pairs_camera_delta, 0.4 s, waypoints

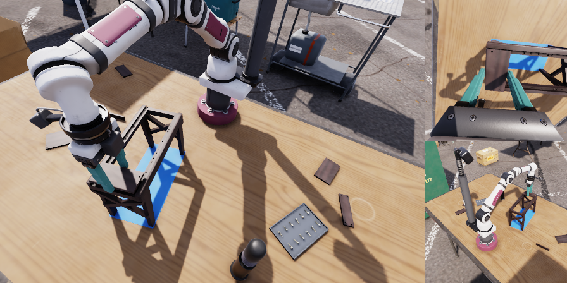R -209 72 463, -5 65 76, 24 -73 64, 50. Camera 619, 7 -65 -76

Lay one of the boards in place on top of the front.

position x=-1 y=+6 z=+4 rotation rx=-0.3 ry=+0.9 rz=-1.2 grip=-7
